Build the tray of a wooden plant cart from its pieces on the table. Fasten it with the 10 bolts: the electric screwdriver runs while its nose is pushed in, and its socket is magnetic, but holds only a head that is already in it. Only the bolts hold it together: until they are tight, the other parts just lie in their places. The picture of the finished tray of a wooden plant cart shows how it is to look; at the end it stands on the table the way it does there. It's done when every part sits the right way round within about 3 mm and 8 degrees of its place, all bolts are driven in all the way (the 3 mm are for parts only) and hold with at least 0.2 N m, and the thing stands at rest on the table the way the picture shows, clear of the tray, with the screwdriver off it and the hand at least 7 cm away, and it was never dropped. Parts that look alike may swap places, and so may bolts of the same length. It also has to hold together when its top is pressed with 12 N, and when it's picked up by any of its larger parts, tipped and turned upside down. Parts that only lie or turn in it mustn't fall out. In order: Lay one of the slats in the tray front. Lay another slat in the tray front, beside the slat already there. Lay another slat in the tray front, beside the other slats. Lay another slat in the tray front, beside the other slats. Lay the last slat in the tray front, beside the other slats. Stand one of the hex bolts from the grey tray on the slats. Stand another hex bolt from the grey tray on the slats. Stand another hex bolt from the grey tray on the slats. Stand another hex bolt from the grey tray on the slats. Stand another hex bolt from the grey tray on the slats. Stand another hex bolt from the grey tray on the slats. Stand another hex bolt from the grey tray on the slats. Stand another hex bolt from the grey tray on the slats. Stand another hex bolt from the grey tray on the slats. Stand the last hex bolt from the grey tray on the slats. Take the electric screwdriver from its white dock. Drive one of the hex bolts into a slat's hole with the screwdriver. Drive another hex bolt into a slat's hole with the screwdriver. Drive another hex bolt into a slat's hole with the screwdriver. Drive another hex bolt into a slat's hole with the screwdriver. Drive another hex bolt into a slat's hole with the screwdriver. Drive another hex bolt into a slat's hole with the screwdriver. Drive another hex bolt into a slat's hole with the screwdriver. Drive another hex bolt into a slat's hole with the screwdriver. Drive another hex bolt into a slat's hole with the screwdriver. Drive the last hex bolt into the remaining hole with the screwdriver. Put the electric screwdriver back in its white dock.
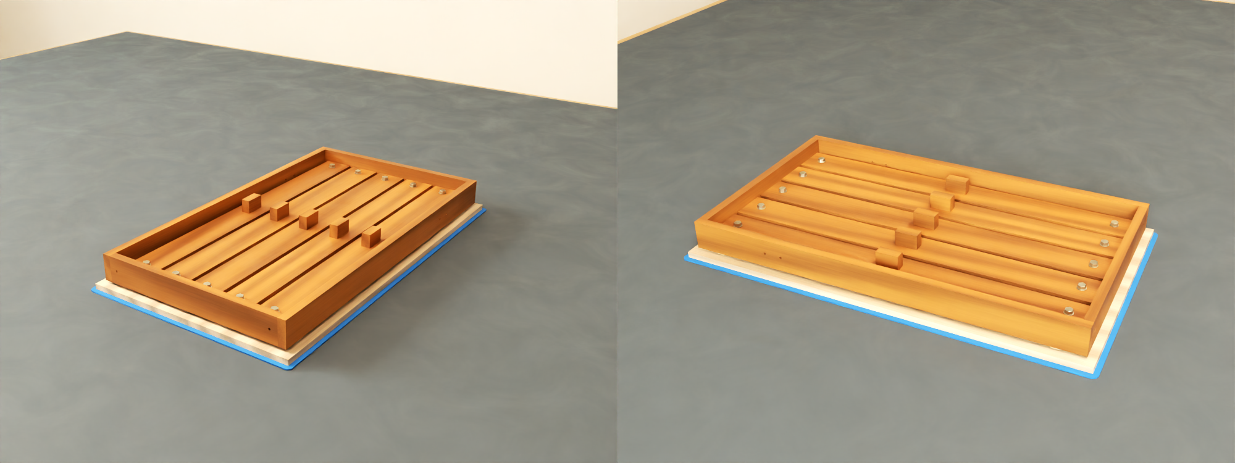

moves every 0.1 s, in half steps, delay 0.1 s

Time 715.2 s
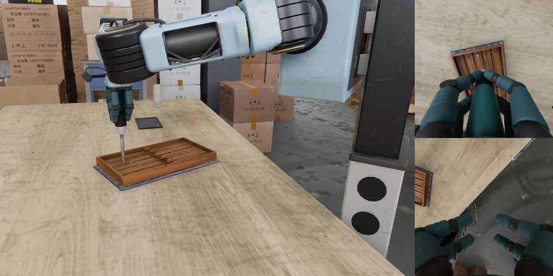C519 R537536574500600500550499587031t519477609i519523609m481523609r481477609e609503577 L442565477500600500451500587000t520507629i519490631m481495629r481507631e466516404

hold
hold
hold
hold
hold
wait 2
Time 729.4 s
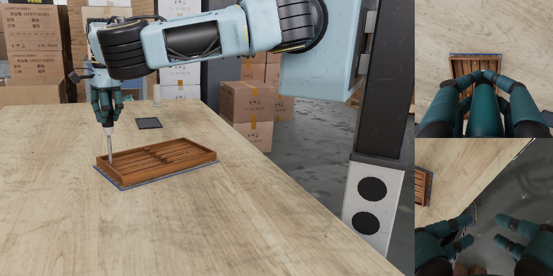C519 R537536573500600501550499587031t519477609i519523609m481523609r481477609e609503577 L434565475499600499438500578000t520507629i519490631m481495629r481507631e466515406

L502508499
hold
L502510499
hold
hold
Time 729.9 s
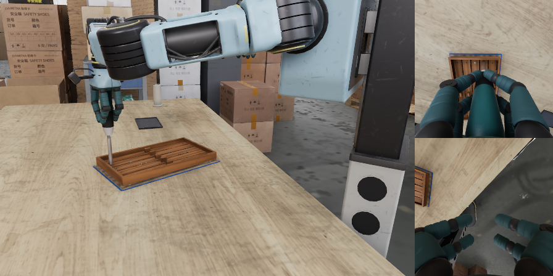C519 R537536573500600501550499587031t519477609i519523609m481523609r481477609e609503577 L434566476499600499438500578000t520507629i519490631m481495629r481507631e466515406

hold
hold
hold
hold
hold
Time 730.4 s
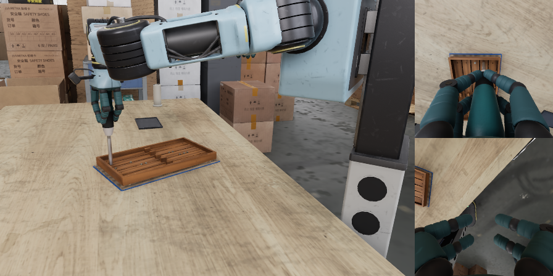C519 R537536573500600501550499587031t519477609i519523609m481523609r481477609e609503577 L434566476499600499438500578000t520507629i519490631m481495629r481507631e466515406

hold
L500508497
hold
hold
L502510499
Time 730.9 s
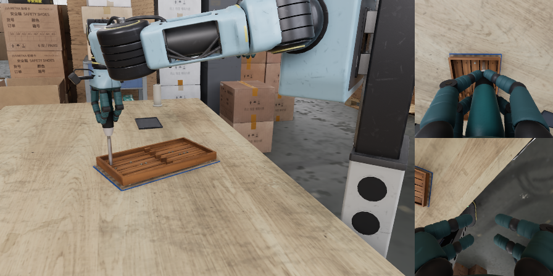C519 R537536573500600501549499587031t519477609i519523609m481523609r481477609e609503577 L434566475499600499438500578000t520507629i519490631m481495629r481507631e466515406

hold
L502508499
hold
L500508497
hold
